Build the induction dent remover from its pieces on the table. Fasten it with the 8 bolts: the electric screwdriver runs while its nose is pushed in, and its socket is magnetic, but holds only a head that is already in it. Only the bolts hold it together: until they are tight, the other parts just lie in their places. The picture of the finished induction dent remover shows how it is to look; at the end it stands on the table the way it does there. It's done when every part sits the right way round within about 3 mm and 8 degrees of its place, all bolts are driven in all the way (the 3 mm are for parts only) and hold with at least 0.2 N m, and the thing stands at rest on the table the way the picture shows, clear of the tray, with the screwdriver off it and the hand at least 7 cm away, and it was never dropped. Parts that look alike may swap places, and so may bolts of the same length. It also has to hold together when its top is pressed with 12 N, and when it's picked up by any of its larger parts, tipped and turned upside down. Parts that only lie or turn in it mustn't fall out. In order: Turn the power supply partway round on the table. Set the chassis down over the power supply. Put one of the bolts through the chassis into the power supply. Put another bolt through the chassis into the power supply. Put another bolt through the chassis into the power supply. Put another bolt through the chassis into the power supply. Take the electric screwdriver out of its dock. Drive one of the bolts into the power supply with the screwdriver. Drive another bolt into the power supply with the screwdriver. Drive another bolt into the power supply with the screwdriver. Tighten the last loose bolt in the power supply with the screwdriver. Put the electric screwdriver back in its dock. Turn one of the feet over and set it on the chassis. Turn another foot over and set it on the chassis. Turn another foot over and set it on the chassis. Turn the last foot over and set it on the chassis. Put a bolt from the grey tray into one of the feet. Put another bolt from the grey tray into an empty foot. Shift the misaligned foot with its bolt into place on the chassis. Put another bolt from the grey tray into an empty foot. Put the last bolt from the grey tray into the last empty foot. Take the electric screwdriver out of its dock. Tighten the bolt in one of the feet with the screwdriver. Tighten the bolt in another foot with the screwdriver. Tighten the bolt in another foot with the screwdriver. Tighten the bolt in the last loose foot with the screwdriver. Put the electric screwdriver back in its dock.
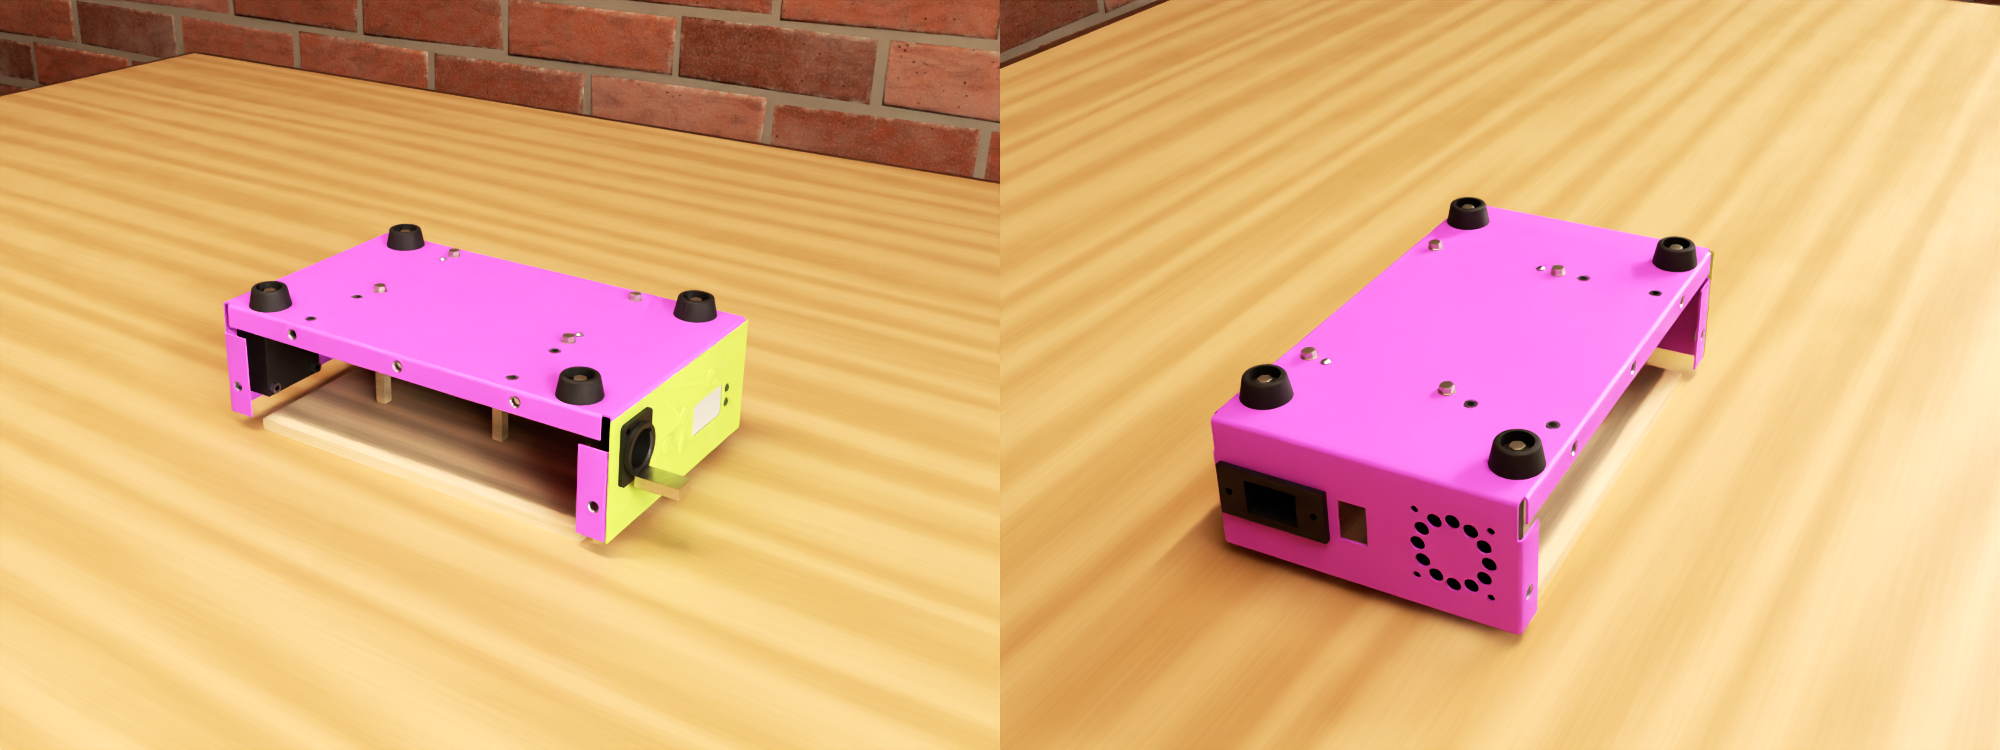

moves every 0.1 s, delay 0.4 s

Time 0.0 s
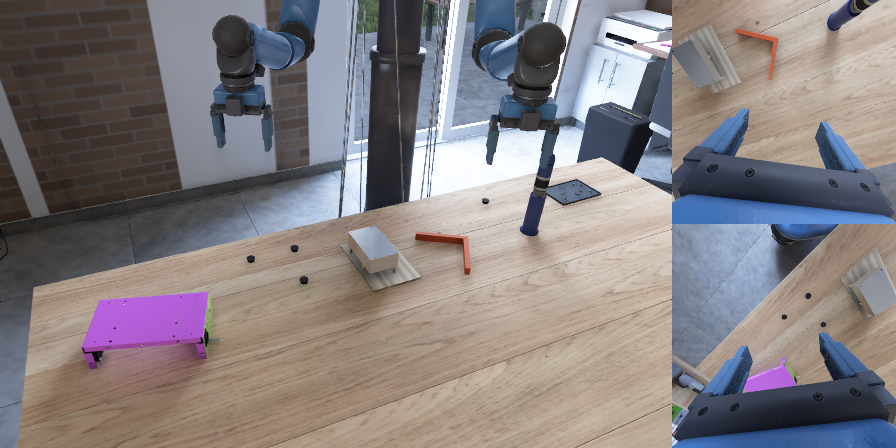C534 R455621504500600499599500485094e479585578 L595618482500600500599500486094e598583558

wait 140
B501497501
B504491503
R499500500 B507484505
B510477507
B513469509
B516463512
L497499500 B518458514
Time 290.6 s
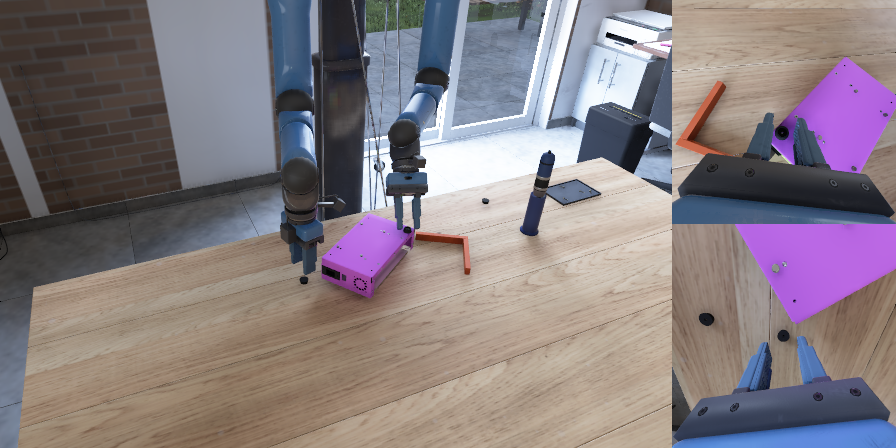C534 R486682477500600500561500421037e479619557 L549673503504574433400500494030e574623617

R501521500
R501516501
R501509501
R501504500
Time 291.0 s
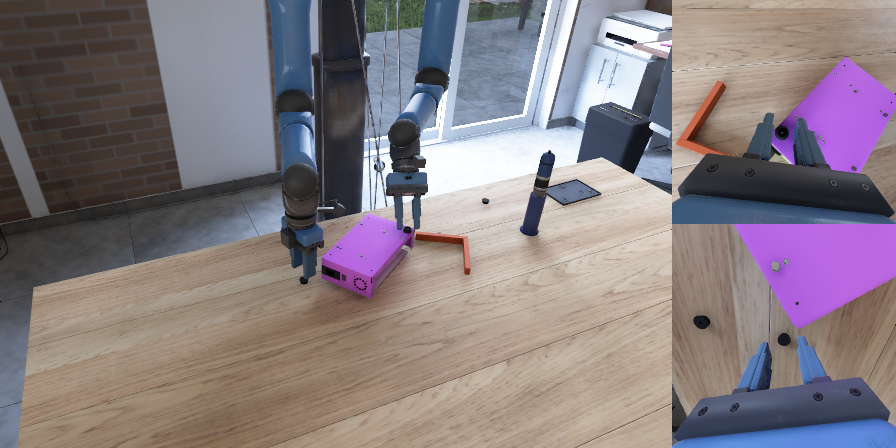C534 R487688477500600501561501421037e479619556 L549673503504574433400500494030e574623617

R500501500
hold
R500499500500500500462
R500499500
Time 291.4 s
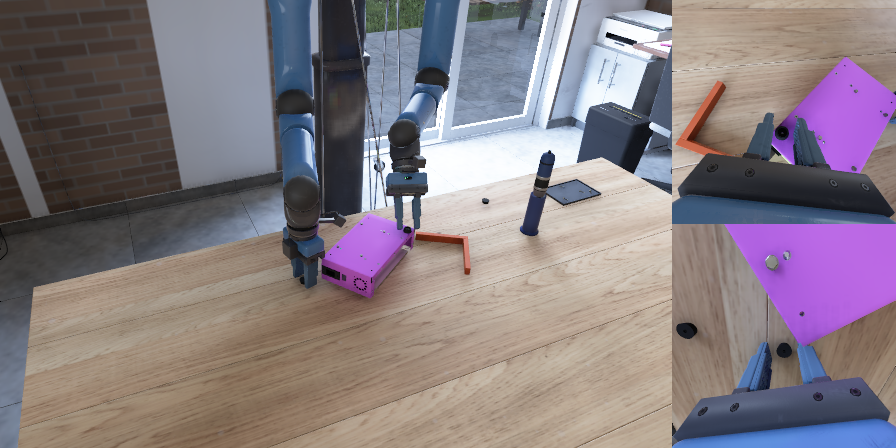C534 R487693477500600500561501421037e479619555 L549673503504574433400500494030e574623617

hold
hold
R500500500
hold
hold
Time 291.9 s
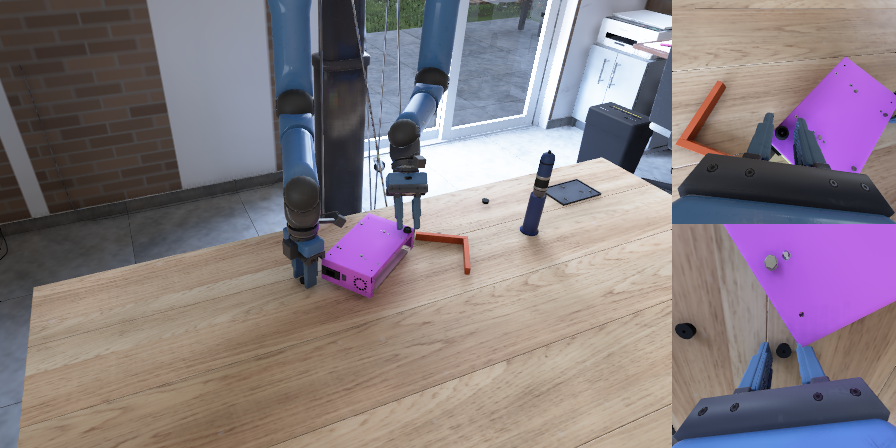C534 R487693477500600500561501421021e479619556 L549673503504574433400500494030e574623617

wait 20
R500498500 L500499500
R499496500 L500497499
R499492501500499499500 L500494499500499501500
R500489502502497499500 L500491500501498502500
R500486502506493497500 L502490499503495504500
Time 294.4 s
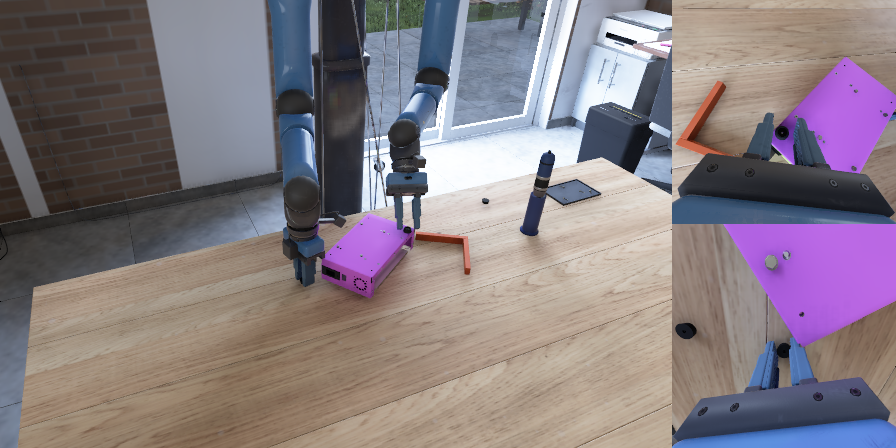C534 R487692477500600500561501421020e479619555 L549673503504574433400500494030e574623617

R499483501511489493500 L504491498506491508505
R500481501513484487500 L505492498508487512500
R501480503512481481500 L505492497510485513504
R502479506507482475500 L505493498510485513500
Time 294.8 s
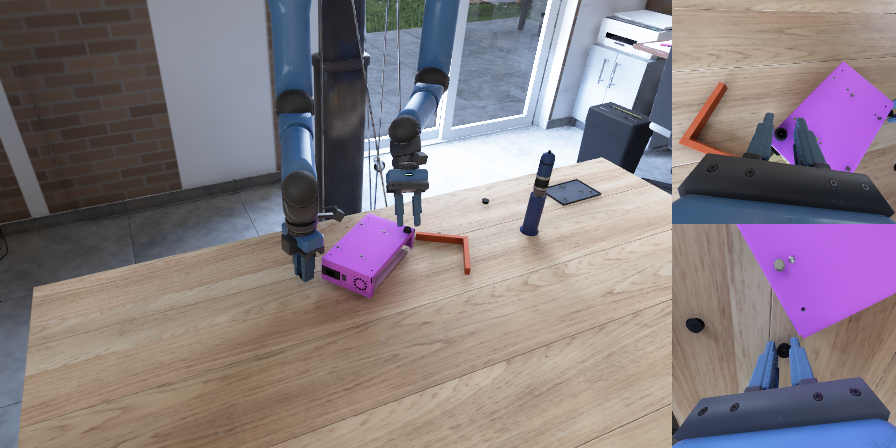C534 R487688478502600504565502424020e479618555 L549670503504576435401496490030e574622616

R504479509501485470500 L503493499510485514500
R508479511496488468500 L502493502510485514500
R513478511492490468500 L501491502509485514500
R521480510490490470500 L500491503510484516500
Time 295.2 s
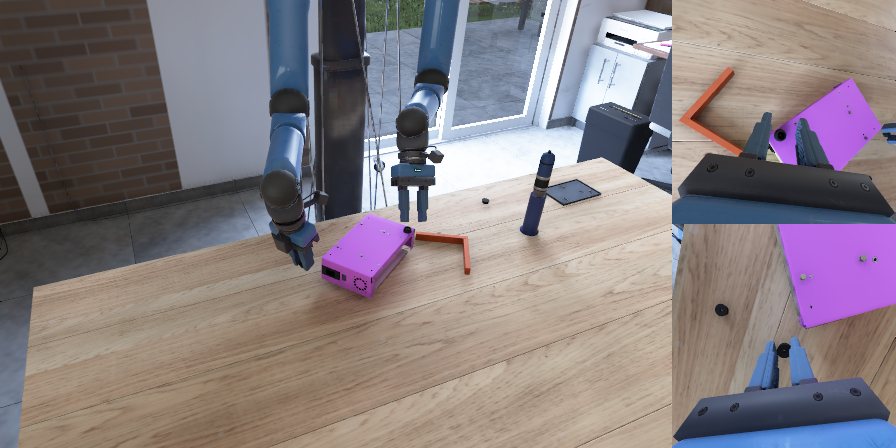C534 R487680479521595522581496442020e477615547 L552667502501583445406482471035e573622612

R529483509489489473500 L501491502511482518500
R536486510491488478500 L500492502512481521500
R540489511492488483500 L499491502512479523500
R540490512492490485500 L500489503513478524500
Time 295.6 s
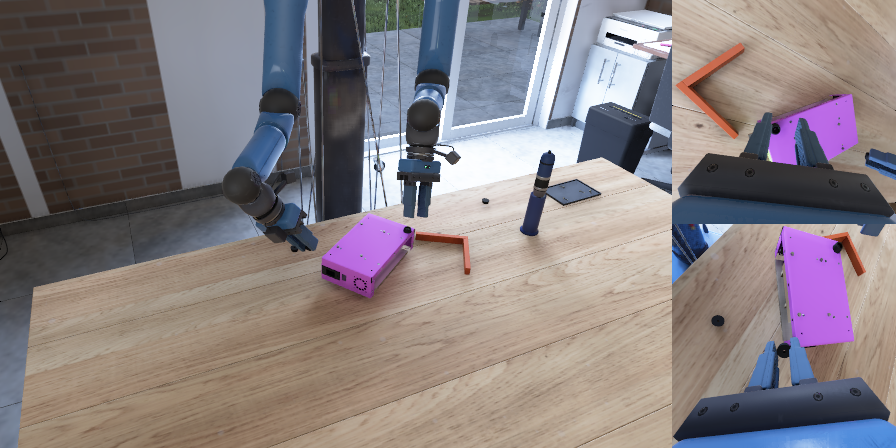C534 R492671483559578523578453460020e471616548 L552664503493590456422468446034e573621606

R538489513492492485500 L500487503513478524500
R538485515493494482500 L500486503514479524500
R540480516493496478500 L500485504515480524500
R541476517495498474500 L501483504516481524500
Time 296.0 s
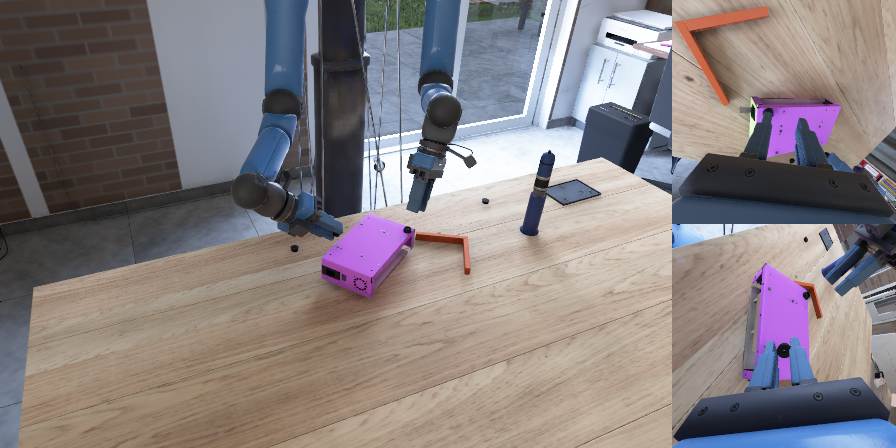C534 R510664489577558527562424484020e473617552 L552659504471590469462459417034e575620601

R541472517496498472500 L502481504517481524500
R537471517497497474500 L501482503516484522500
R531472515498498479500 L499484502514487518500
R521479510499499485500 L495489501510491513500
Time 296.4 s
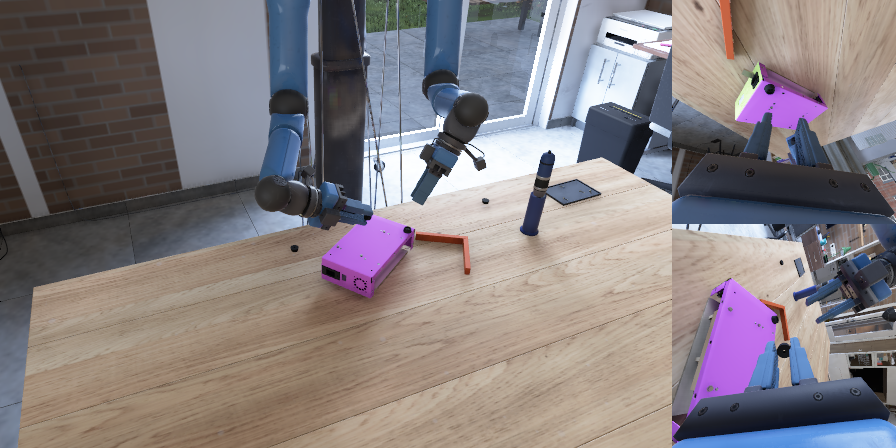C534 R525657495589537528540408495020e475619557 L552654506450583474499470405034e577620599

R511486506499499491500 L491493499506495508500
R504493503 L491497498
L493499499
hold
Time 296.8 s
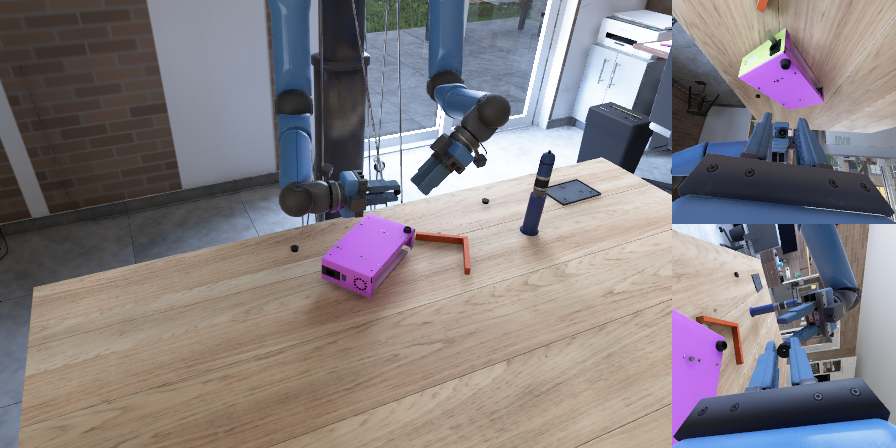C534 R541645502595505530506400499020e478620561 L552646507432569477528496404034e580619598

hold
hold
L500499500
L500499500500499500500
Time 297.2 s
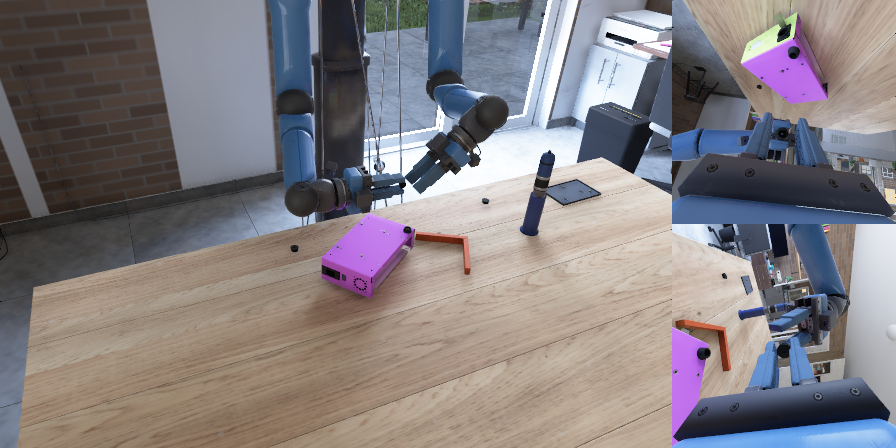C534 R542642503595500531500400500020e479620562 L548645506429567477531501405034e580619597

L499500499
L497501499500500500500
L496500498
L494500497
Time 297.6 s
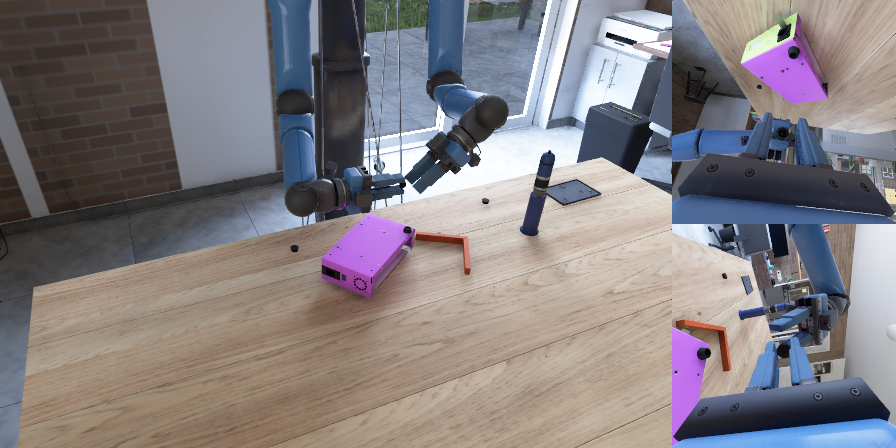C534 R543643503595501531501400500020e479620562 L549645506429567477531500405034e580619597

L493500497
L494500498
L496499498
L498499499
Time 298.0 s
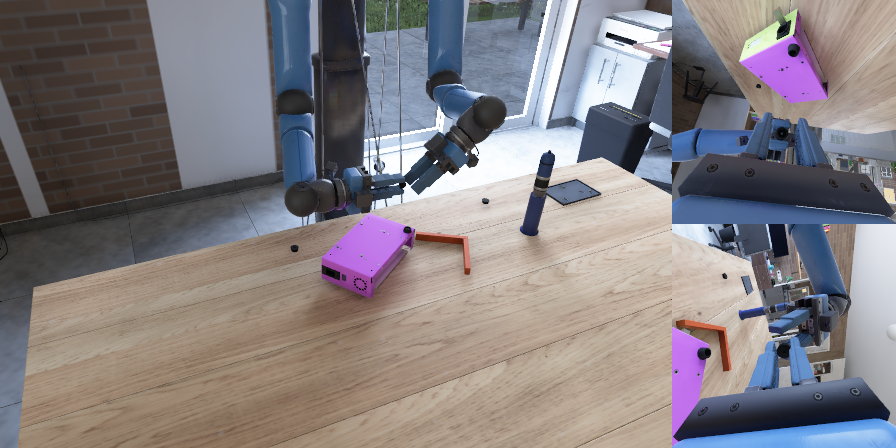C534 R543643503595501531501400500020e479620562 L547645505429567477531500405034e579619597

hold
L500500500500500500466
hold
L500499500
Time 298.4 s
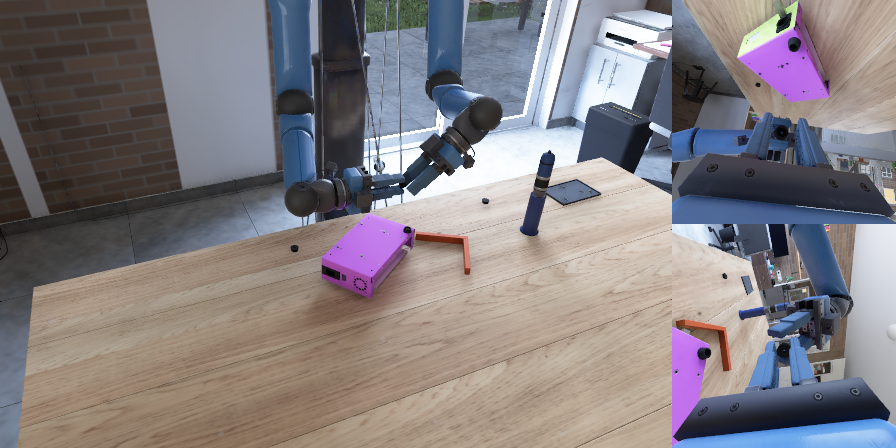C534 R542643503595501531501400500020e479620562 L545645504429567477531500405034e579619596

hold
hold
R500500501
hold
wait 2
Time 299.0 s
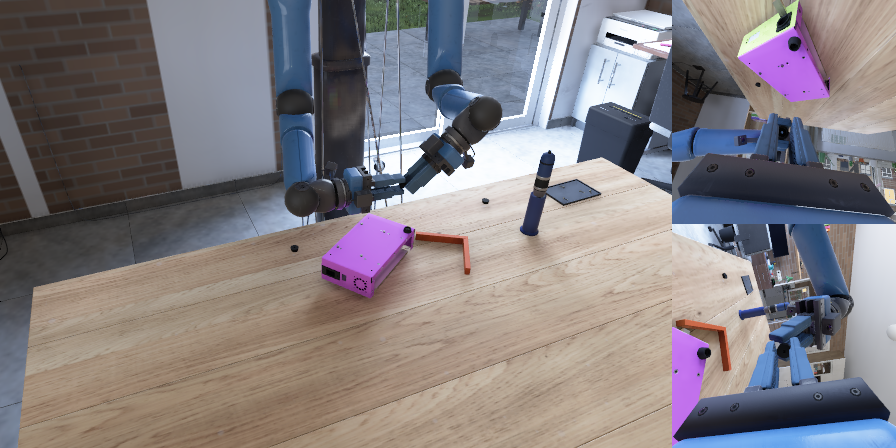C534 R543643503595501531501400500020e479620562 L545645504429567477531501405018e579619596

hold
hold
hold
R500500501500500500514
R500500501500500500512
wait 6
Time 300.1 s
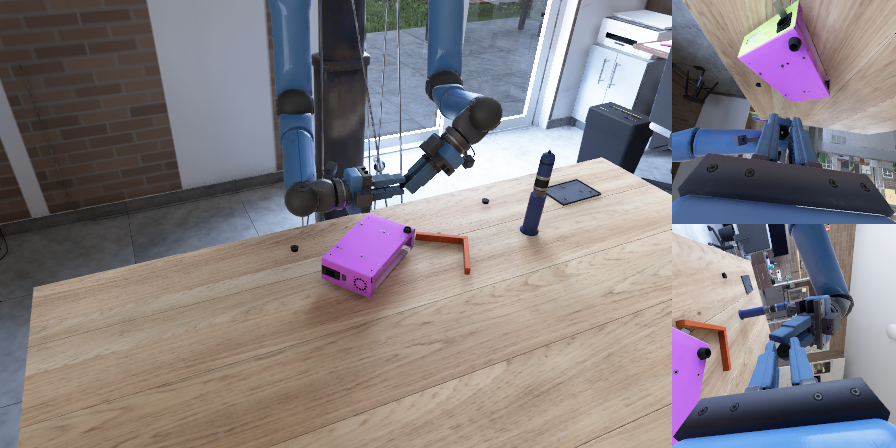C534 R543643503595500530501400500031e479620562 L545645504429567477531500405018e579618596

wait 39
R497500499 L501500501
R495500498 L502500501
R491500497 L504500501501500500500
R488501496499500502500 L504500502503498500500
R484504496497500506500 L503503502508494499500
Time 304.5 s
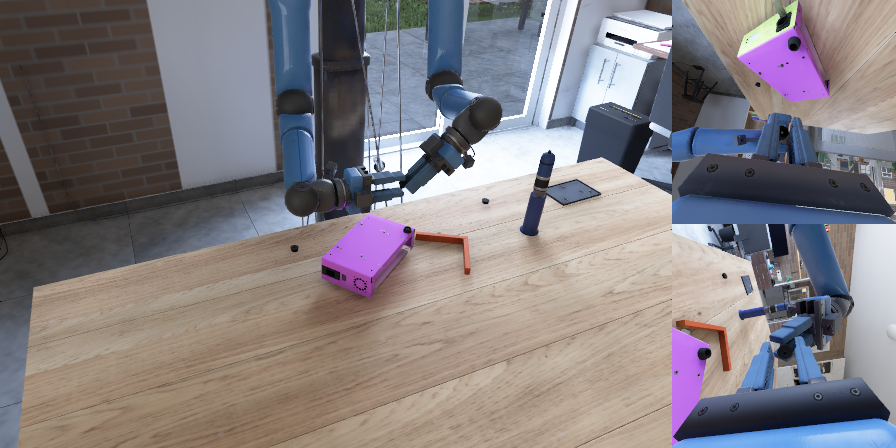C534 R542643503595500531501400500032e479620562 L545645504429567477531501405018e579619596

R481508499496499510504 L500507503513490498500
R478514501494499514500 L497511503520486498500
R477518503493499518506 L495513503525483497500
R476520504493499520500 L494513503526481497500
